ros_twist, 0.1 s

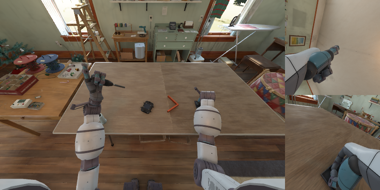R 671 -526 762, 17 10 -98, 35 -94 -3, 0, tips 24 50 132, 28 67 134, 8 54 83. L 496 181 1218, -30 -64 71, -91 -4 -42, 0, tips 87 -116 98, 31 -47 93, 7 -45 86. Base. Head 0 50. Camera 161 0 1491, 64 0 -77, 0 -100 0

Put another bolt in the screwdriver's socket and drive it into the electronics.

right_twist: {linear: {x: 0.003, y: -0.001, z: 0.020}, angular: {x: 0.00, y: 0.00, z: 0.00}}
right_gripper: {position: 0.001}
right_thumb: {thumb_x: 0.000, thumb_y: 0.000, thumb_z: 0.000}
right_index: {index_x: 0.000, index_y: 0.000, index_z: 0.000}
right_middle: {middle_x: 0.000, middle_y: 0.000, middle_z: 0.000}
left_twist: {linear: {x: 0.000, y: 0.000, z: 0.000}, angular: {x: 0.00, y: 0.00, z: 0.00}}
left_gripper: {position: 0.000}
left_thumb: {thumb_x: 0.000, thumb_y: 0.000, thumb_z: 0.000}
left_index: {index_x: 0.000, index_y: 0.000, index_z: 0.000}
left_middle: {middle_x: 0.000, middle_y: 0.000, middle_z: 0.000}
cmd_vel: {linear: {x: -0.001, y: -0.004}, angular: {z: 0.00}}
head: {pan: 0.00, tilt: 0.00}
